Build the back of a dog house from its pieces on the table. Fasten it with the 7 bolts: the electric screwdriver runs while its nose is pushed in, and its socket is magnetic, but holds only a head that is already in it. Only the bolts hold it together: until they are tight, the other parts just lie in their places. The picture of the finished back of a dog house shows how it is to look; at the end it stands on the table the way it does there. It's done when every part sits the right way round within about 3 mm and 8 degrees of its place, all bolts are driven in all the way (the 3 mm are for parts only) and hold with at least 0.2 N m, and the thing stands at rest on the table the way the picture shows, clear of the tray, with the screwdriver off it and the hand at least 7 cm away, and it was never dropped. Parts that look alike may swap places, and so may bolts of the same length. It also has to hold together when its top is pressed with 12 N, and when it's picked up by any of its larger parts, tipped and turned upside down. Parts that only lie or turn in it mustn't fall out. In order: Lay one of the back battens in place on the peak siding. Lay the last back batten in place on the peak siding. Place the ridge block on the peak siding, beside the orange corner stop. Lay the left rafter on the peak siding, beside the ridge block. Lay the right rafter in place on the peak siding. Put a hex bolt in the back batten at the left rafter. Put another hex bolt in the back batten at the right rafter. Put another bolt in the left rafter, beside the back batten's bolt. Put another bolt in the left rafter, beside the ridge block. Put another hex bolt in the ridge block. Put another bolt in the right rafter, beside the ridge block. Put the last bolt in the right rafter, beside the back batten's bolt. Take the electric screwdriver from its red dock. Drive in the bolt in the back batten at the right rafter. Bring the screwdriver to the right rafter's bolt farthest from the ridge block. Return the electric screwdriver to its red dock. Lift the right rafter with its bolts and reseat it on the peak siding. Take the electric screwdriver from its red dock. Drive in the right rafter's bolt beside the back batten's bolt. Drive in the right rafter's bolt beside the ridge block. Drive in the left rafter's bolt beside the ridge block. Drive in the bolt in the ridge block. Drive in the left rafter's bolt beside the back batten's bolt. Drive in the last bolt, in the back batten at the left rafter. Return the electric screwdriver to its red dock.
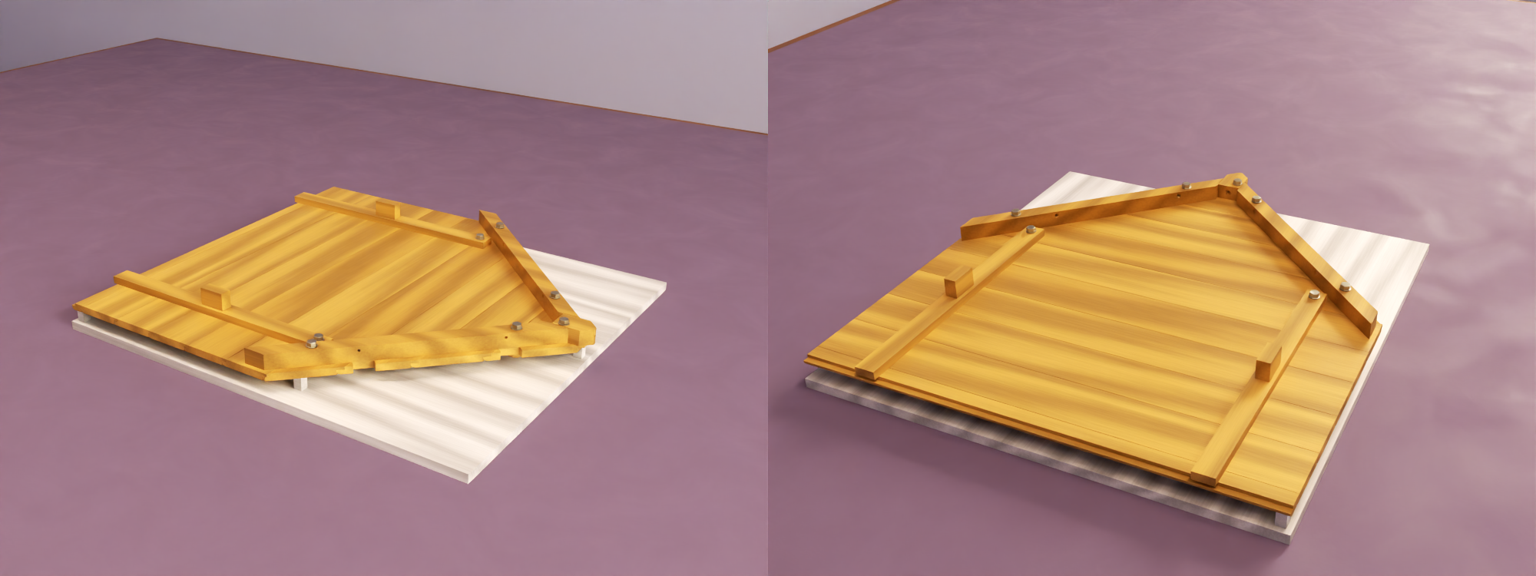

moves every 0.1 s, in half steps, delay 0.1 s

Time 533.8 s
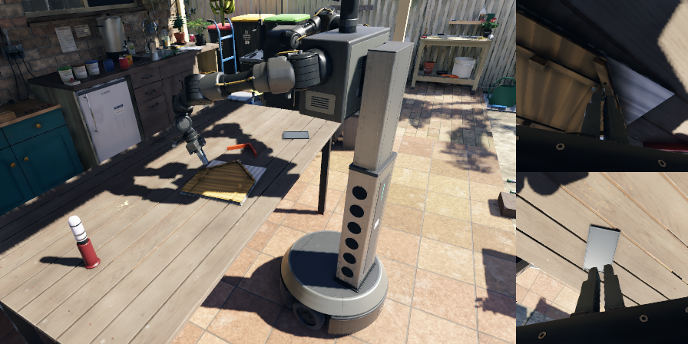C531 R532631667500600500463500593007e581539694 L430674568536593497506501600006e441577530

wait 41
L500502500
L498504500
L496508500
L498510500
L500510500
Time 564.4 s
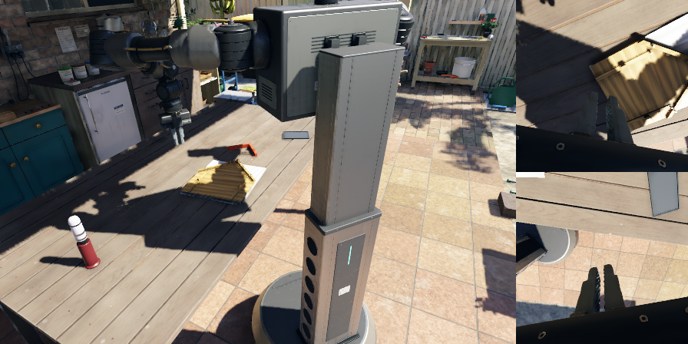C531 R558604604501600500511500599007e614512605 L412632533500600500587500549013e388534485

L451502414500498500500
L449504410500496500500
L453502408
L453500410500498500500
L451500412500496500500
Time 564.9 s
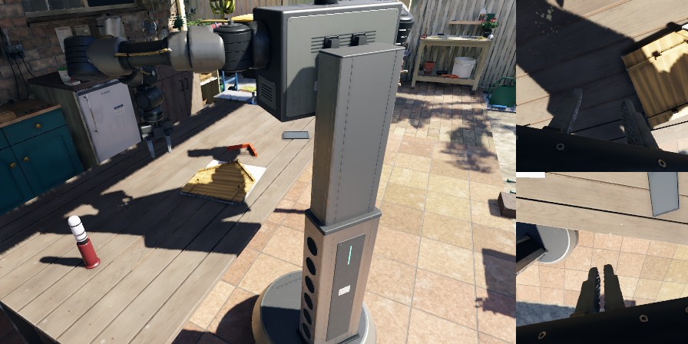C531 R558604604501600500511500599007e614512605 L400632510500600500586500551052e386534458

L449500412
L451500408
L451498408498498500500
L451496410498496500500
L451496410500496500500
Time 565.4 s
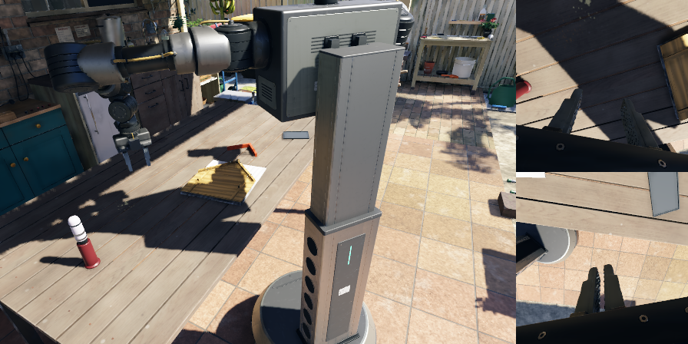C531 R558604604501600500511500599007e614512605 L386632486500600500585500553052e390534433

L451500408e535506424
L449502406500496502500
L451502406
L451502410e528502452
L447502414500498500500
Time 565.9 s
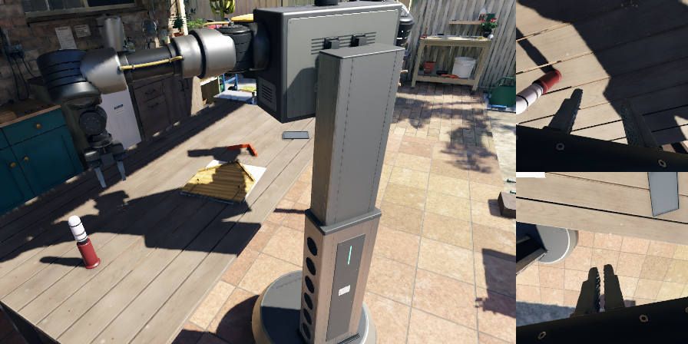C531 R558604604501600500511500599007e614512605 L373632462500600500583500555052e398535414

L445500418500496500500
L447496416498496500500
L451498416e512502484
Re498496502 L457502418500496502500
L469510434e504504494
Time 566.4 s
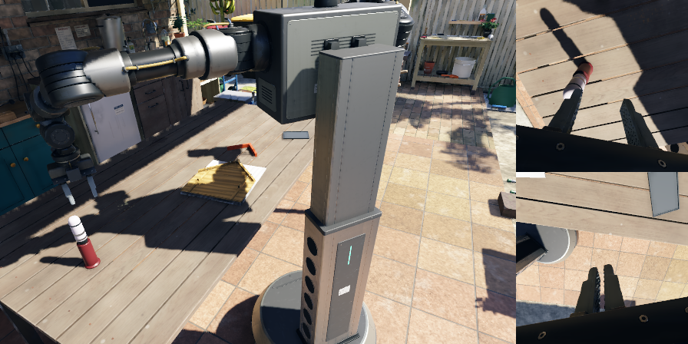C531 R558604604501600500511500599007e614513605 L359632440500600500582499557052e403534408

L480518464
L492524490
L498512498
hold
hold
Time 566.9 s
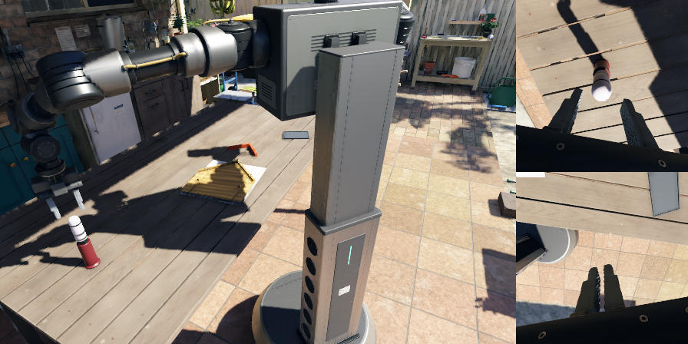C531 R558604604501600500511500599007e613511605 L355635431500600500581500558052e403535408

hold
hold
hold
hold
hold
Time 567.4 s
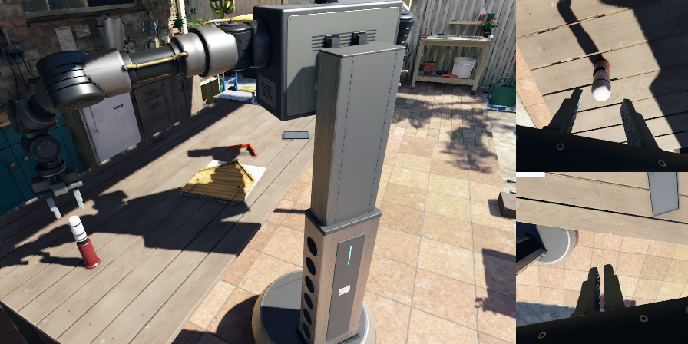C531 R558604604501600500511500599007e613511605 L355635430500600500581500558052e403535408

hold
hold
L500500500
hold
hold
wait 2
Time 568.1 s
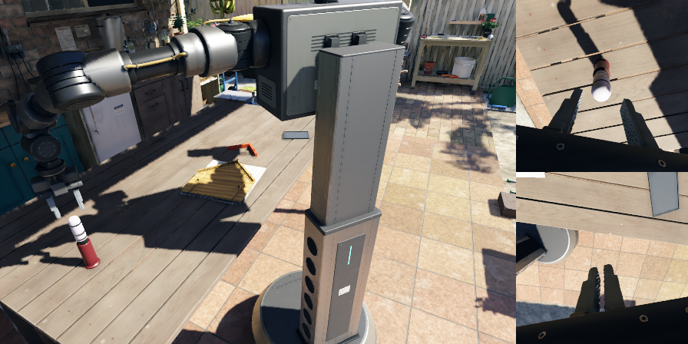C531 R558604604501600500511500599007e613511605 L355635431500600500581500558052e403535408

hold
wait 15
L500508500
L498522498
L498538496
L500550498
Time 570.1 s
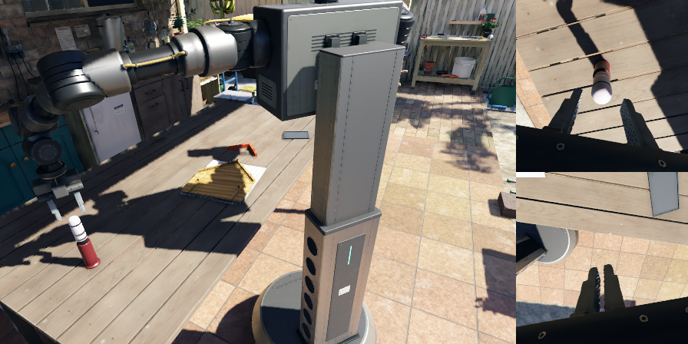C531 R558604604501600500511500599007e613511605 L354638430500600500581500558052e402535409

L500558500
L500562498e474500544
L498556496
L500546496
L498532500
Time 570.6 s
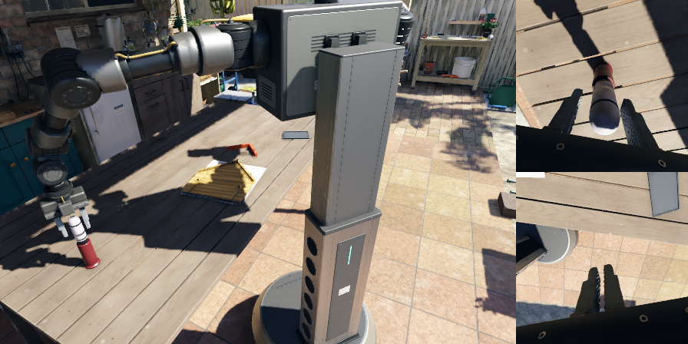C531 R558604604501600500511500599007e613511605 L354653430500600500581500558052e396536419

L502524500
L502514500
L502506500
hold
L500500500500500500460
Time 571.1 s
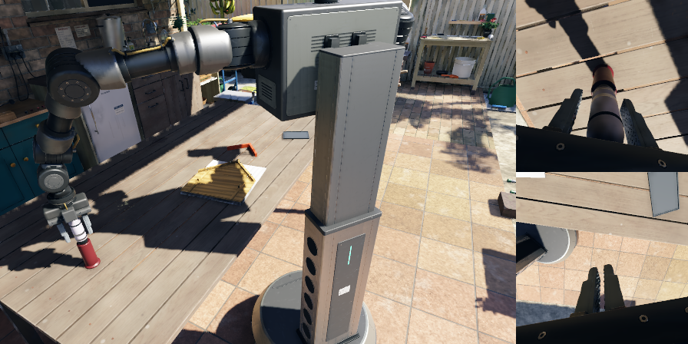C531 R558604604501600500511500599007e613511605 L354658430500600500581500559052e393537425

L500498500500500500460
L500498500500500500460
hold
L500500500500500500463
hold
hold
